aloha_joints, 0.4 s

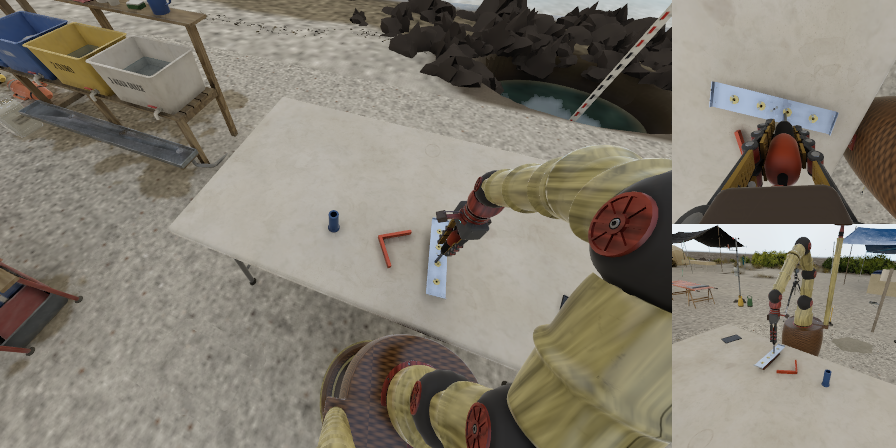R joints 12 -5 33 110 0 41 68, 454 -86 168, 1 0 -100, -98 -18 -1, 31. Torso joints 157. Base. Camera 41 202 874, 52 8 -85, 16 -99 0
[0.204, -0.080, 0.570, 1.927, 0.003, 0.714, 1.181, 0.23, 0.157, 0.000, 0.000, 0.000]

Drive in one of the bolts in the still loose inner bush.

[0.205, -0.080, 0.578, 1.932, 0.006, 0.695, 1.179, 0.11, 0.156, 0.000, 0.000, 0.000]
